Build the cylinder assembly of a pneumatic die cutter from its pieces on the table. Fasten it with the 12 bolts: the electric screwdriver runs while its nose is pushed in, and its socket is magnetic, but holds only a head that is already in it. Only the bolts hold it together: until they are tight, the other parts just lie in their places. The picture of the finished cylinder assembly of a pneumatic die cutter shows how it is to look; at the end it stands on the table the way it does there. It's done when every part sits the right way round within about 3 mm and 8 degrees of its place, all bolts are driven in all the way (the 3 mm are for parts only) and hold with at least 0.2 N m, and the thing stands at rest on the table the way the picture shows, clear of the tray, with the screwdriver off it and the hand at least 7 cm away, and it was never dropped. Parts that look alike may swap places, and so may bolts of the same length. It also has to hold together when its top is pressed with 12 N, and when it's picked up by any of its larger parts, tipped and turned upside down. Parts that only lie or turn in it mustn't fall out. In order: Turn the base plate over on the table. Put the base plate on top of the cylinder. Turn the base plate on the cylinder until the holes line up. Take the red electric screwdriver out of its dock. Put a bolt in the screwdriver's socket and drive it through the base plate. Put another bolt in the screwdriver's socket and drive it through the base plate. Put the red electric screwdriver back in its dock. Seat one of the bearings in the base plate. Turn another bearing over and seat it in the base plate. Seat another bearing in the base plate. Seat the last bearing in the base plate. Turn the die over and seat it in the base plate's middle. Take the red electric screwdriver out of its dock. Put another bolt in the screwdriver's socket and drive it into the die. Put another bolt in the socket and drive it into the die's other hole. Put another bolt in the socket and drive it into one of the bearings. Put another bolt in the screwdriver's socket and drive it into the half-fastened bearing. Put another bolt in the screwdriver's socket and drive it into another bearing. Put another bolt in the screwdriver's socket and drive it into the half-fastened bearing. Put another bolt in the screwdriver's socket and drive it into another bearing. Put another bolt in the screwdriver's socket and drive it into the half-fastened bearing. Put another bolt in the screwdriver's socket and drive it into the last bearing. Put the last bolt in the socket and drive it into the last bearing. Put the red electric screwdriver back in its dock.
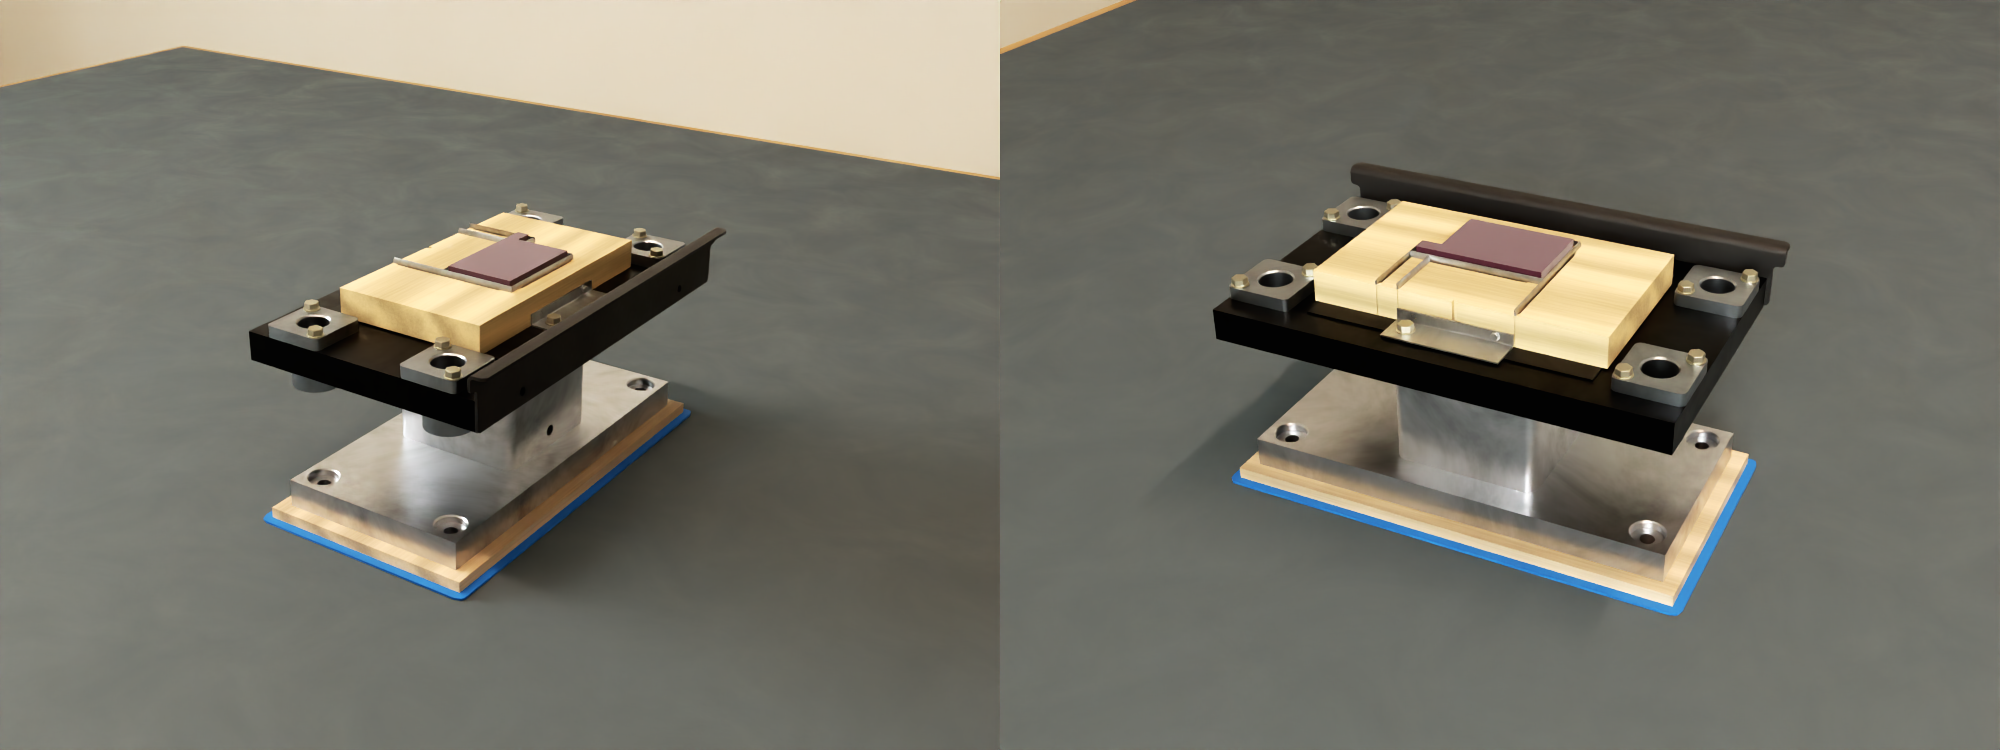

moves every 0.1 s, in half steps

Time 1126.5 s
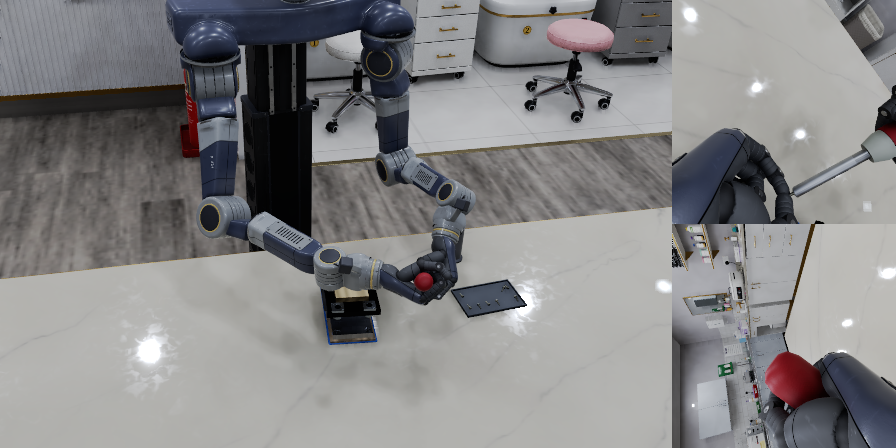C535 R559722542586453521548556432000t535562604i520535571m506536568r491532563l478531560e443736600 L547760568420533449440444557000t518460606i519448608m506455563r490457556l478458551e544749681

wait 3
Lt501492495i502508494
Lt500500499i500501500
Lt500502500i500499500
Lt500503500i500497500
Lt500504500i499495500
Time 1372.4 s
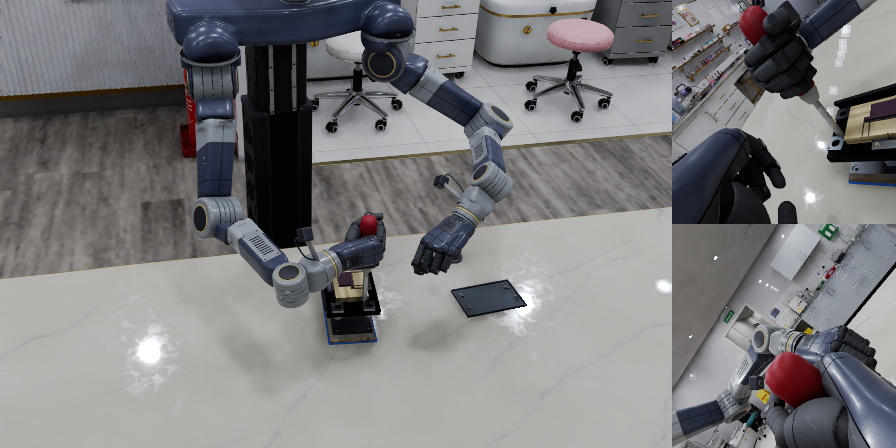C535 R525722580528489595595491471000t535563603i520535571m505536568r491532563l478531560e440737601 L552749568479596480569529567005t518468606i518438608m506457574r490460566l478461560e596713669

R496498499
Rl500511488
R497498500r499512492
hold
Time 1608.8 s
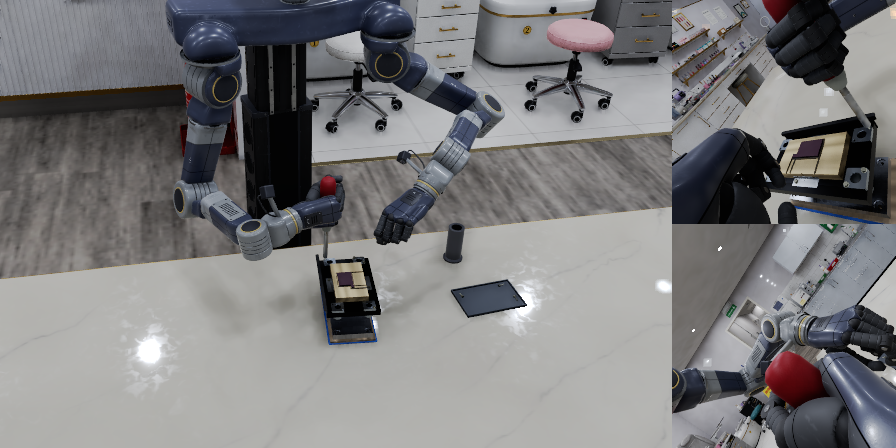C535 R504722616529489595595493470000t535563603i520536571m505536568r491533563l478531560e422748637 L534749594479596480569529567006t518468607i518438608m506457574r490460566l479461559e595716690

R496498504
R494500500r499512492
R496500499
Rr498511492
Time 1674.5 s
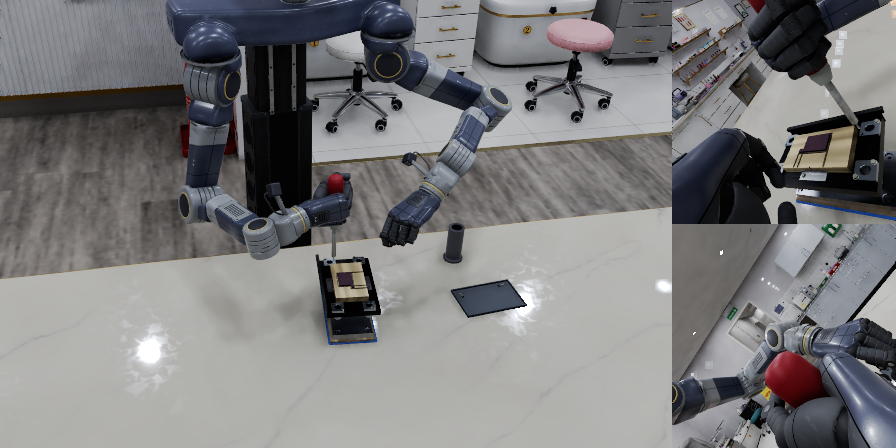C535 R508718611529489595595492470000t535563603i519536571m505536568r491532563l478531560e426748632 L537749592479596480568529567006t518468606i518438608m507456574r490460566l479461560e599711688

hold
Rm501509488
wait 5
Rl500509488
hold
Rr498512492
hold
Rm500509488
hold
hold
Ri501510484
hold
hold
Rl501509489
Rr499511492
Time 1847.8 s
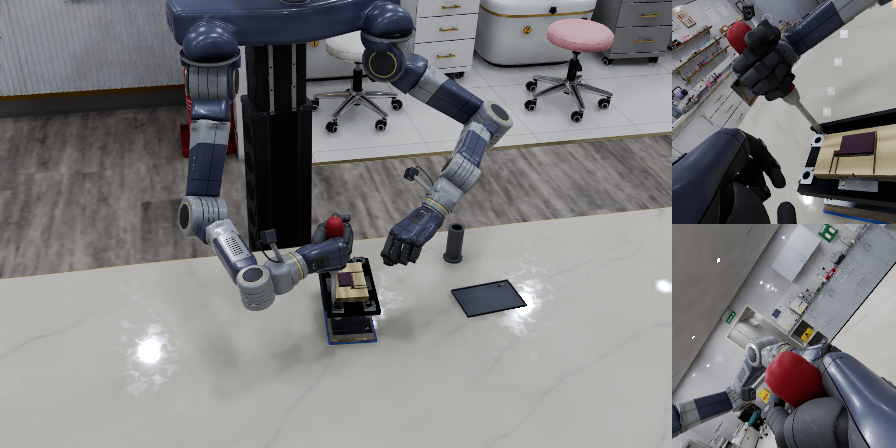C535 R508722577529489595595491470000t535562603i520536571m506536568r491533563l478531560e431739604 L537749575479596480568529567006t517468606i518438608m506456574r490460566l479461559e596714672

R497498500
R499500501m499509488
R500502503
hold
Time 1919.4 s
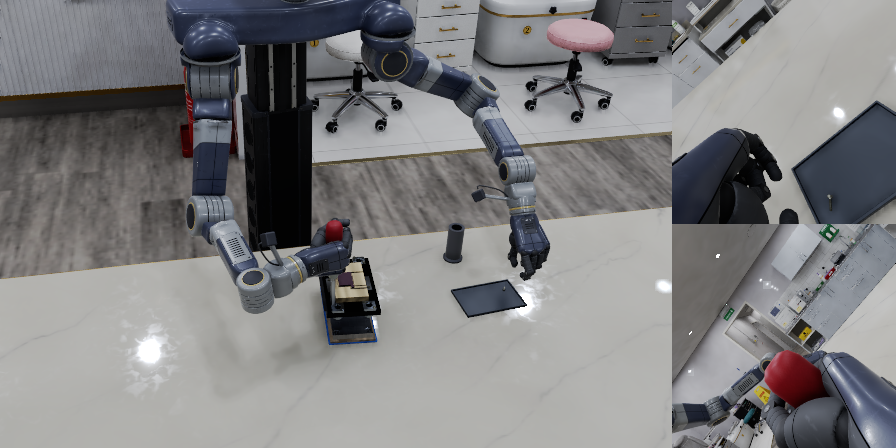C535 R508725578529492595595490471000t535562603i520536571m505536568r491532563l478531560e435740605 L611774603501600497472503596014t517473607i517431608m506456574r490459566l479461559e593712706

L486504503499436499500i501510500
L487506504500432497500t500496500i500505500
L487506504499432496500t500494500i500503500
L487506504499436496500t500501499i501504498e449558463
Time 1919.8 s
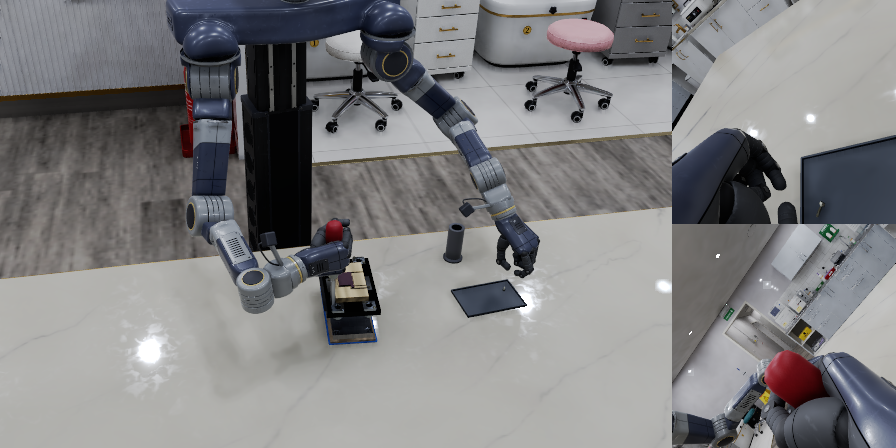C535 R508725578529492595595490471000t535562603i520536571m505536568r491532563l478531560e435740605 L608775604504600496430505572004t517467606i518440608m506456574r490459566l479461559e580729703

L487508504500442497500t501496497i502510495m500500498r500500498l500499498
L489512506501448499500t501490494i503514492m500500497r500500497l501500497
L490520504501460499500t501487494i502513493m500500497l501500497
L492522503501472499500t501491496i501505497m500500497r500500497l501499498
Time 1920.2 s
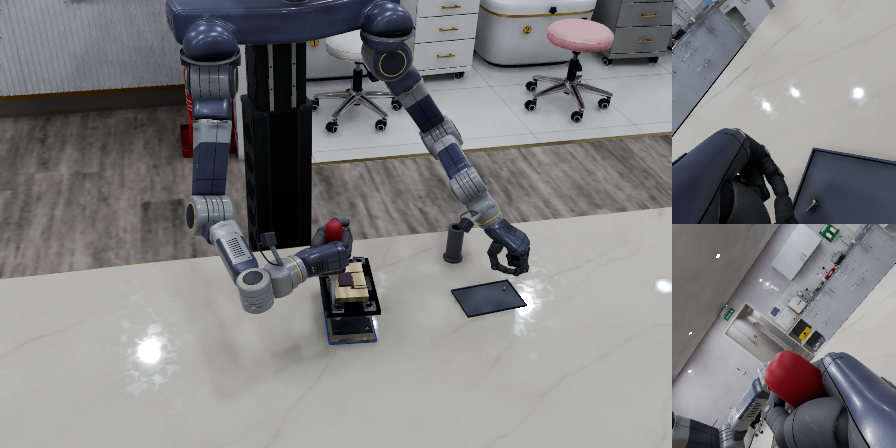C535 R508725578529491595595490471000t535562603i520536571m505536568r491532563l478531560e435740605 L606777605506600497409507541000t518462603i520450604m507456571r490460563l479461557e573737696

L497518503500484500500t499503503i498492504m500500502r500500502l500500502
L499512501t499503503i498492504m500500504r500500502l500500502
hold
Lr500500502l500500502
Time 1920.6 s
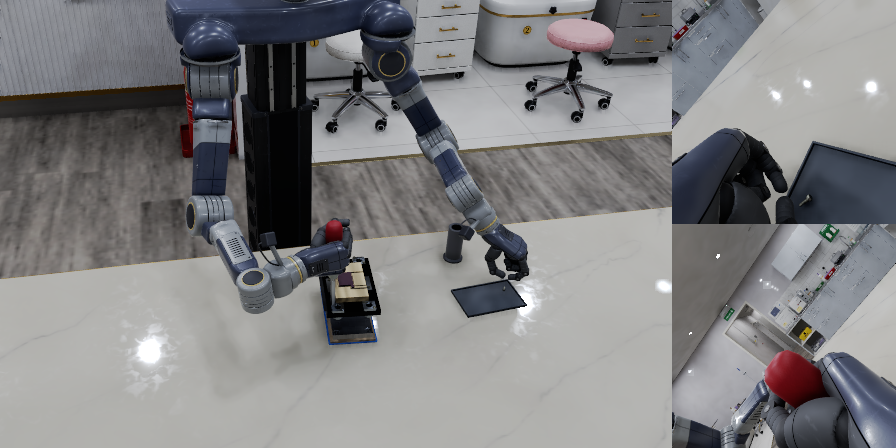C535 R508725578529491595595490471000t535562603i520536571m505536568r491532563l478531560e435740605 L606780605506600497406507534000t518463606i519443608m507456574r490460564l479461558e571738694

Ri503510485
Rr498512492
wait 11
Rr499511491
hold
hold
hold
Ri502510484 L497504500
L497508500501502499500
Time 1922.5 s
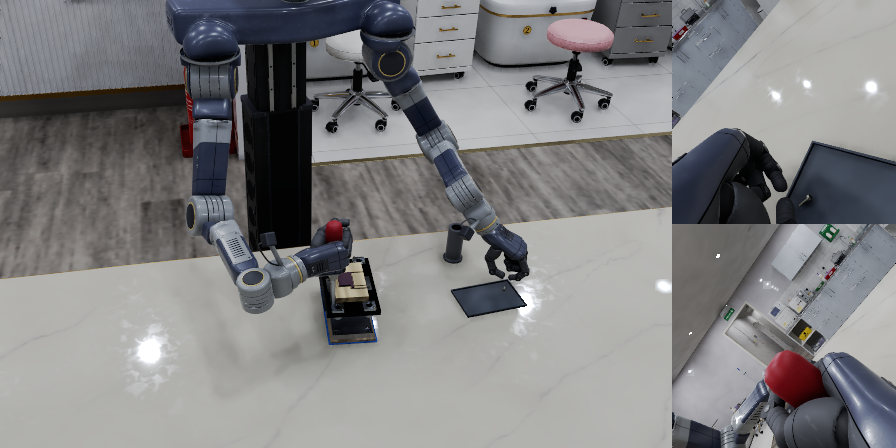C535 R508725578529491595595490471000t535562603i520536571m505536568r491532563l478531560e435740605 L606781605506600497406507534000t517464606i519442608m507456574r490460566l479461560e570738694

L499510499
L499510499500502500500e506498503
L499512499500504500500
L500512500
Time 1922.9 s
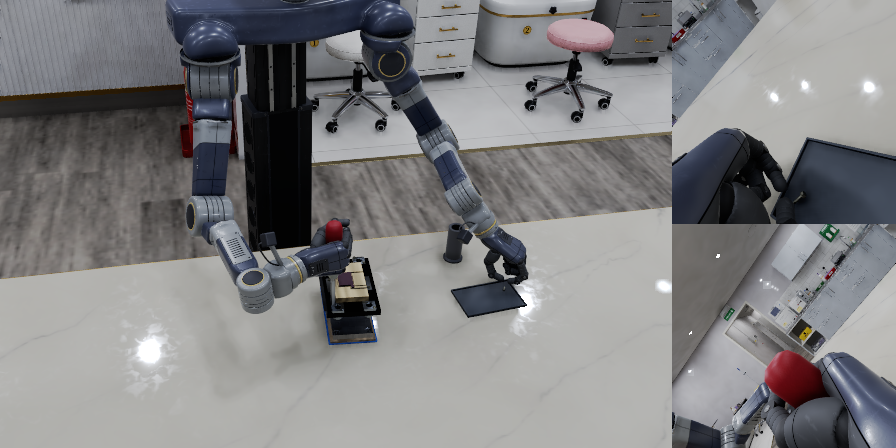C535 R508725578529492595595490471000t535562603i520536571m505536568r491532563l478531560e435740605 L606783605507600498407507536000t517464606i519442608m507456574r490460566l479461560e571738695

L499510499500502500500
L499510499500504500500
L499512499
L499510499500502500500
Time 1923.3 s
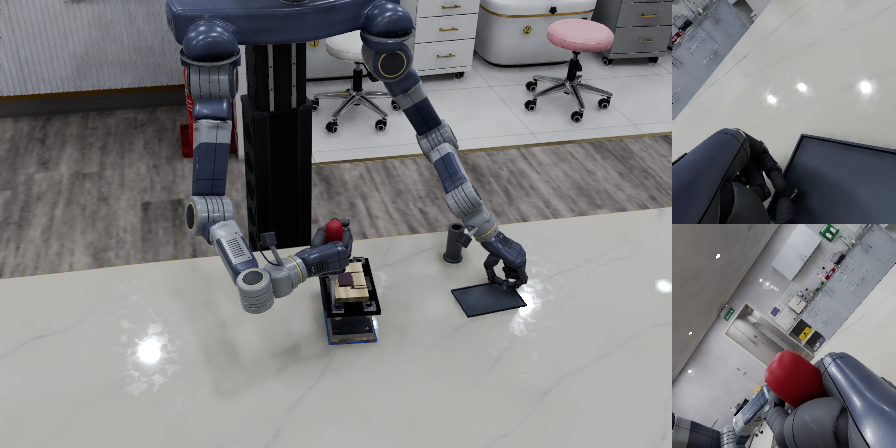C535 R508725578529491595595490471000t535562603i520536571m505536568r491532563l478531560e435740605 L606786605507600498408507538000t517464606i519442608m507456574r490460566l479461560e571738695

L499508499
L500508500
L499506501
L496506501
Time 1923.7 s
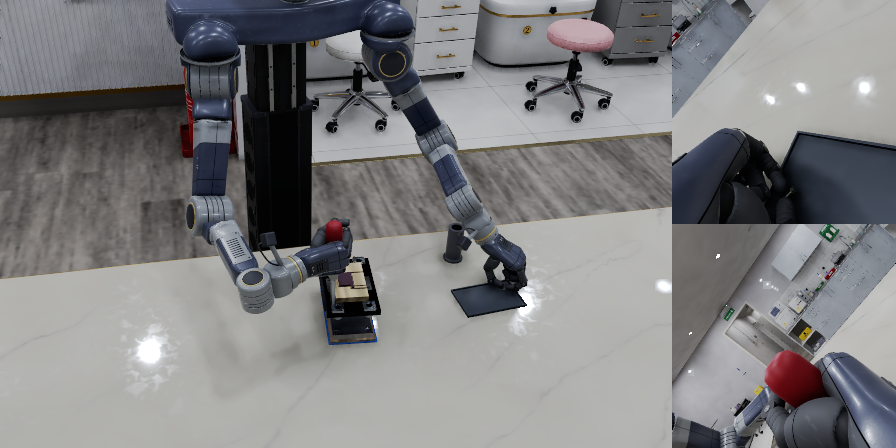C535 R508725578529491595595490471000t535562603i520536571m505536568r491532563l478531560e435740605 L606787605506600498408507539000t517464606i519442608m507456574r490460566l479461560e570738695

hold
L497508500
L499500499
Rr498511492 Lt501502501
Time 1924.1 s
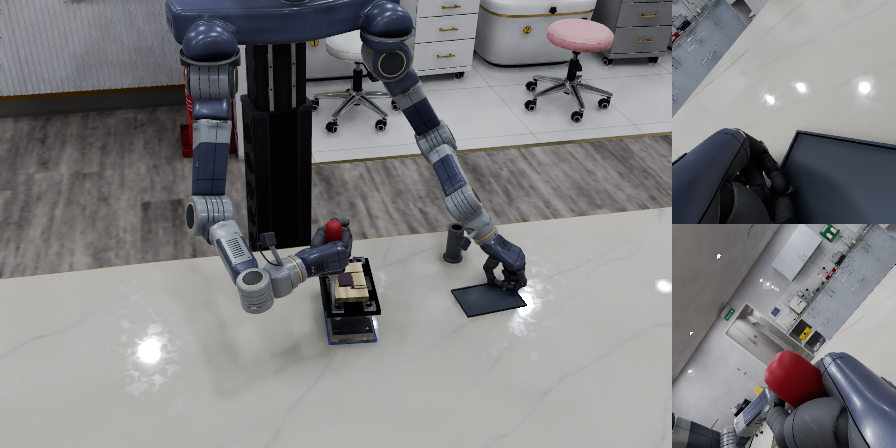C535 R508725578529491595595490471000t535562603i520536571m505536568r491532563l478531560e435740605 L606787605506600498408507539000t517463606i519442608m507456574r490460566l479461560e570739695

hold
L499500501
Lt500501501
hold
hold
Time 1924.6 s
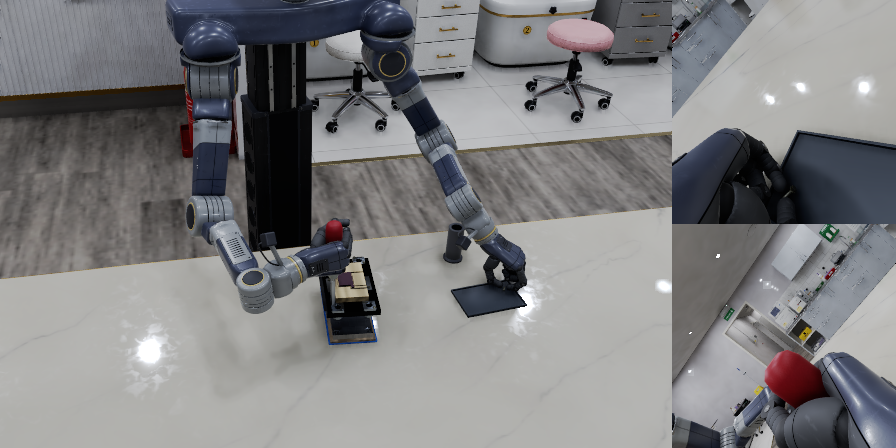C535 R508725578529491595595490471000t535562603i520536571m505536568r491532563l478531560e435740605 L606787605506600498408507539000t517464606i519442608m507456574r490460566l479461560e570739695

hold
hold
hold
hold
Rr499511491
hold
hold
Lt499501500
hold
hold
Ri503510485
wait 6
L499502499
L497504497
L497506497t500496500i500505500
hold
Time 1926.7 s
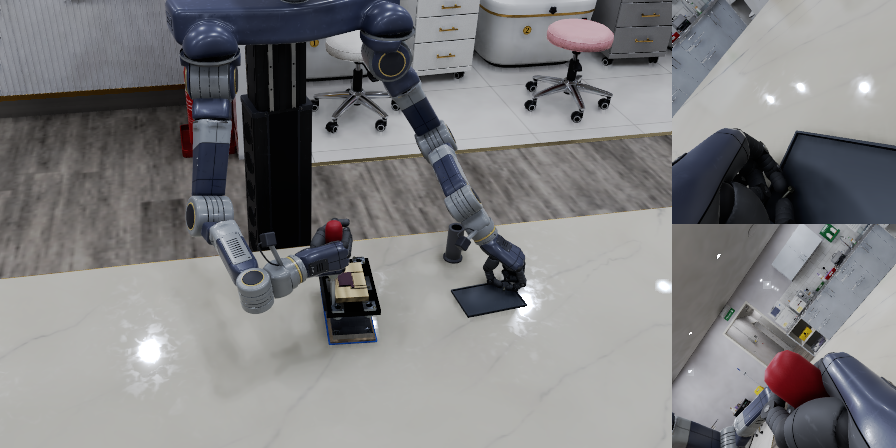C535 R508725578529492595595490471000t535562603i520536571m505536568r491532563l478531560e435740605 L605787604506600498408507539000t516463606i519444608m507456574r490460566l479461560e570739695

Lt501496500i501505500
L500506500t501496500i500504500
hold
Lt501499500i500501500
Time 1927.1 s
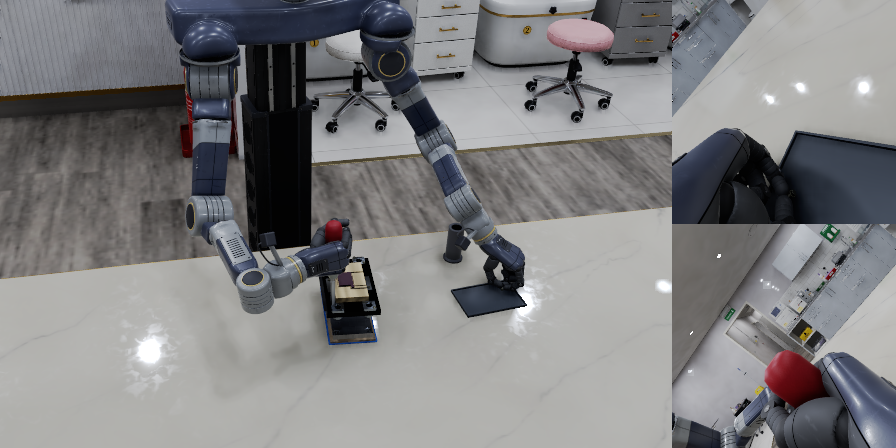C535 R507725578528491595595490471000t535562603i520536571m505536568r491532563l478531560e435740605 L605787604506600498408507539000t517461607i519448608m507456574r490460566l479461560e570739695

Lt501498498i500502498r500500499l500500499
Rr498512492 Lt501496497i501505497m500500497r500500497l500500497
Lt501495497
Lm500500497r500500497l501500497
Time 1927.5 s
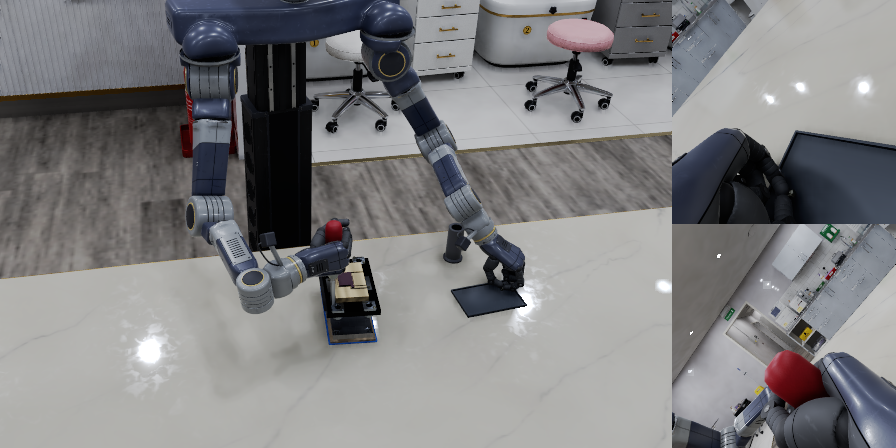C535 R508725578529491595595490471000t535562603i520536571m505536568r491533563l478531560e435740605 L605787604506600498408507539000t517461605i519448608m507456572r491460563l479461557e570739695

Ri502510484l501508489 Lm500500497r500500497l501499498
L500504500t501497499i501503498m500500497l501499498
L500502500m500500497r499500497l500500498
L499500499m500500497r499499498l500500498
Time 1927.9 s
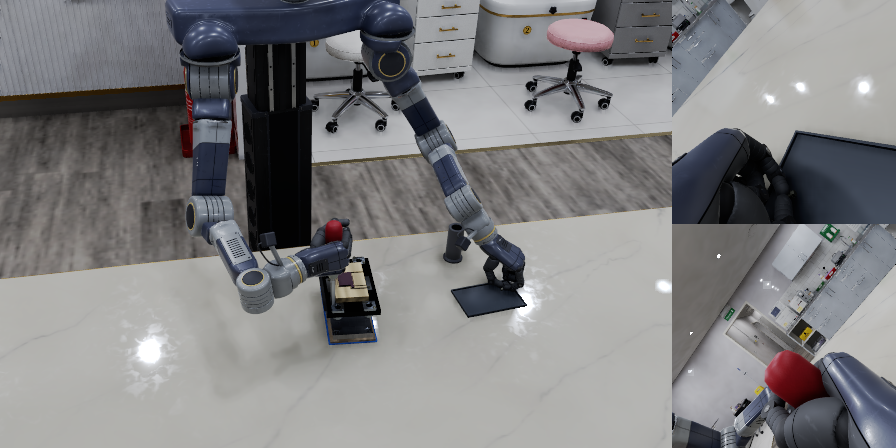C535 R508725578529491595595490471000t535562603i520536571m505536568r491533563l478531560e435740605 L605787604506600498408506539000t517461605i520448608m507456568r490460560l479460554e570739695

L499496499
L499490499
Rr499511491 L500486500i500504498
L500486500t501496498m500500499r500499499l500499499
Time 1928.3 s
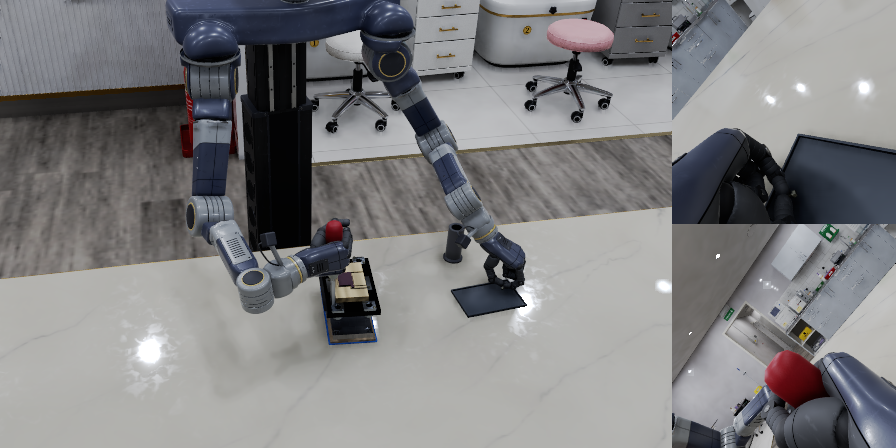C535 R508725578529491595595490471000t535562603i520536571m505536568r491532563l478531560e435740605 L605785604506600498408507539000t517461606i519449608m507456566r490459559l479460554e570739695

L500488500t501495498i501505497m500499498r500499498
Lm500499498l500499498
Lm500499498r500499498
Rl500508489
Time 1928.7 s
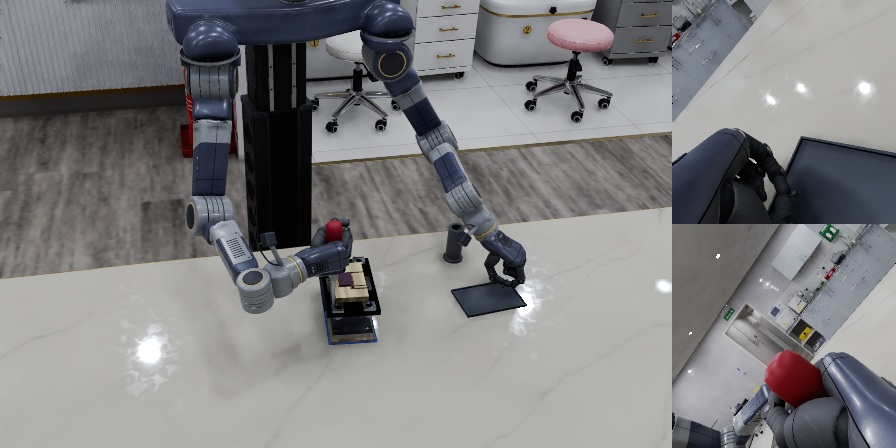C535 R508725578529491595595490471000t535562603i520536571m505536568r491532563l478531560e435740605 L605784604506600498408507539000t517461606i520449608m507455564r490458557l478459552e570738695

Lm500500499
Lr500499499
L497496500
R499510499 L497488500
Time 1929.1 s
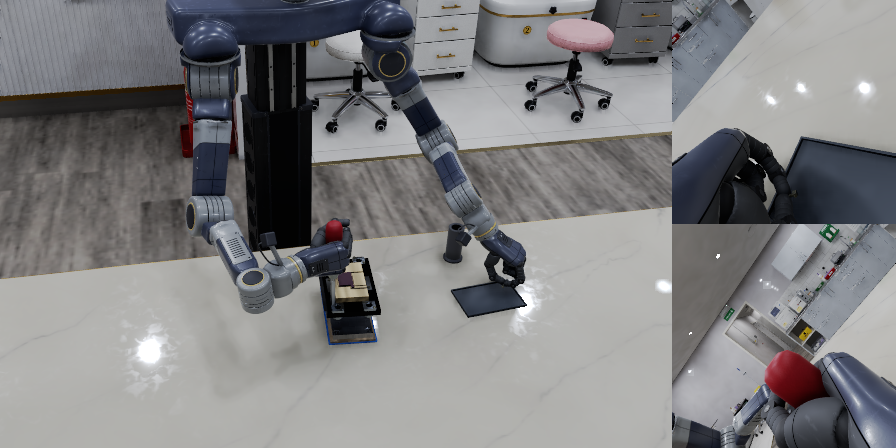C535 R508725578529491595595490471000t535562603i520536571m505536568r491532563l478531560e435740605 L605784604506600498408507539000t517461606i520449608m507455563r490457556l478458551e570738695

R499506499 L490480496497502506500
R497500500 L477470489493502516500
R497492500 L462466482489502525500m500500499
R499482501 L445470476486502534500e503500492
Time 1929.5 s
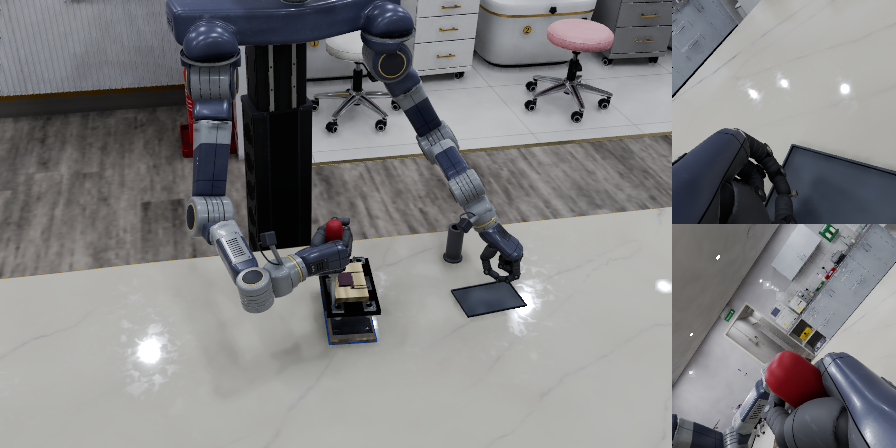C535 R508724578529490595595491471000t535562603i519536571m505536568r491532563l478531560e435740606 L599778601492599491408496540000t517461606i520449608m507455563r490457556l478458551e571738694

R503474497506502500500 L434476470482502544500
R511464489510506501500l500511488 L427476463477502551500
R526468477517510503500 L422478462477504554500
R540476463523514503500i503510485 L424480463479504552500e492506489
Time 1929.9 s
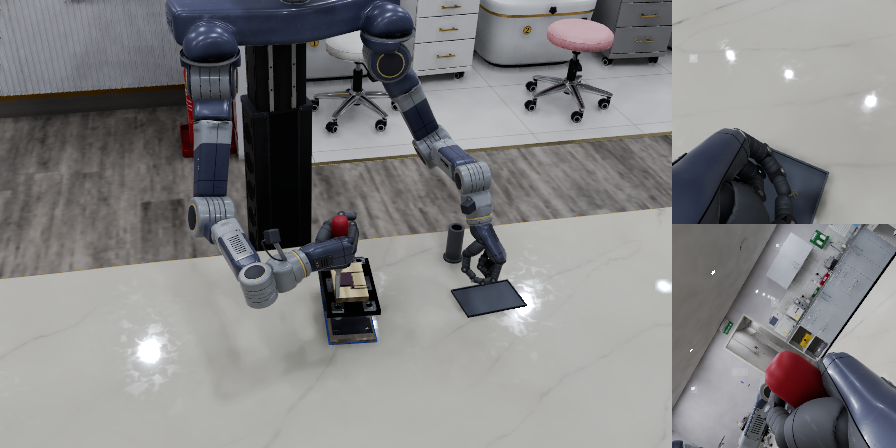C535 R512717573534481592594495465000t535562603i519536571m505536568r491532563l478531560e436739605 L581773592456587477416469545000t517460606i520449608m507455562r490457556l478458551e569740692

R552484448527518504500 L427484463479504552500
R567490439533522507500m500509488 L424486460477502554500
R571492438535522507500 L421488457477502554500
R568492441534522506500 L422488456477502551500e480510486
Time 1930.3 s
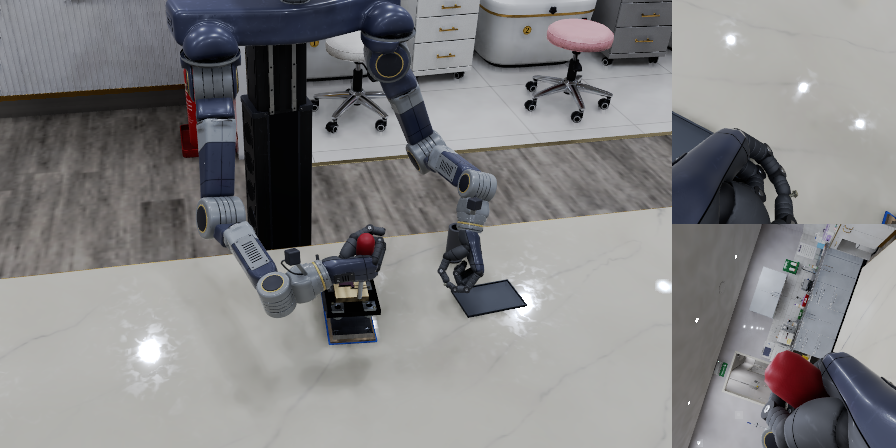C535 R527715559547461579587509452000t535562603i520536571m505536568r491532563l478531560e442737601 L563768582426558467434447553000t517460606i520449608m507455562r490457556l478458551e564743689

R565490441533522507500 L427488460477502548500
R567490439534524509500 L432488466480502545500
R571488438535524507500 L443490474484502535500i500506496
R569486437537524506500e533480485 L463494483489502523500
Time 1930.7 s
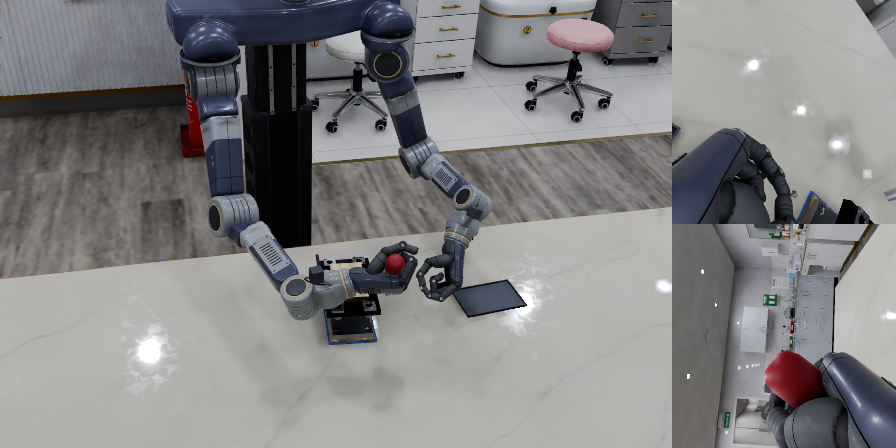C535 R543712544561445558578527444000t535562603i520536571m505536568r491532563l478531560e449733598 L550765575412529462453437562000t517460606i519449608m507455562r490457556l478458551e559745686

R564488442535524507500 L479496490496500513500
R557490449530520507500r499512492 L492498497499500504500
R545490461523516506500 L497498503499500501500
R530492473516512504500l499510488
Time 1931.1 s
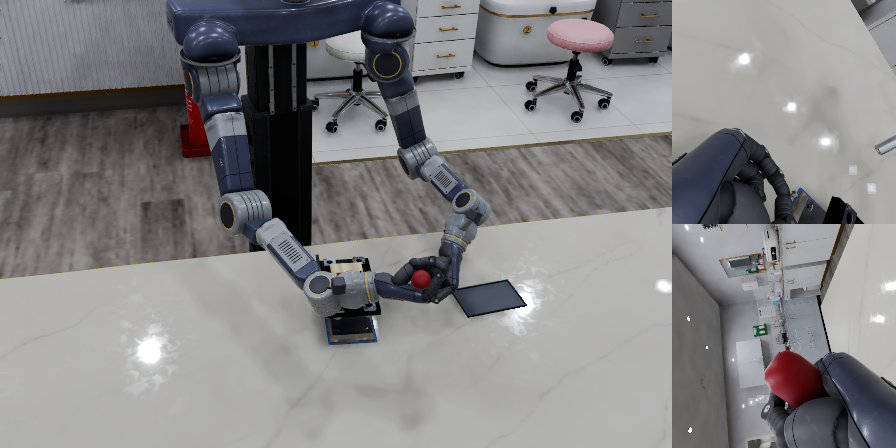C535 R554710533569438537569542441000t535562603i520536571m505536568r491533563l478531560e456729595 L548765574411525462455436563000t517460606i519449608m507455562r490457556l478458551e558745686

R514494486510508504500
R504496496
hold
L499500501t501496499
